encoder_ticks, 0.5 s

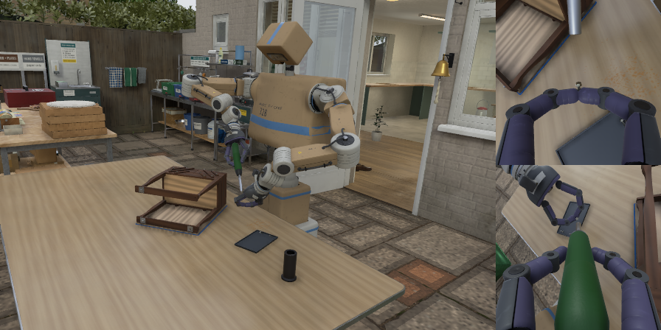R joints 95 17 -109 132 -34 -38 -117, 298 38 242, 28 67 -69, 61 -68 -41, 23, tips 0 -19 145, 0 20 146. L joints 50 50 -69 95 -54 10 108, 355 171 108, 0 -70 -72, -96 20 -19, 0, tips 0 7 129, 0 -6 129. Torso joints 554. Base. Camera 1124 1257 654, -56 -78 -28, -82 57 4
3124,2247,806,3545,1663,1616,713,23,0,-19,145,0,20,146,2612,2618,1264,3133,1434,2167,3277,0,0,7,129,0,-6,129,554,0,0,2048

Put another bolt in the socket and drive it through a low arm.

3070,2234,800,3500,1708,1606,624,8,0,8,131,0,-19,123,2607,2620,1275,3159,1437,2159,3305,0,0,-2,123,0,10,119,554,0,0,2048
